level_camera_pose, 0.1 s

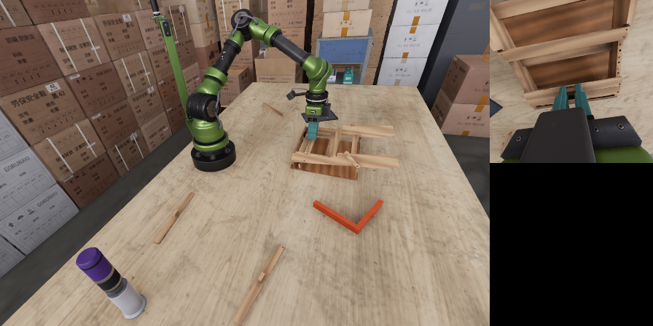R 202 421 701, 0 100 0, -40 0 -92, 17. Camera 504, -6 60 80, 100 10 0
R550605425500600500460500408017

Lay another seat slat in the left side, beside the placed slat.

R551606425500600500460500408000
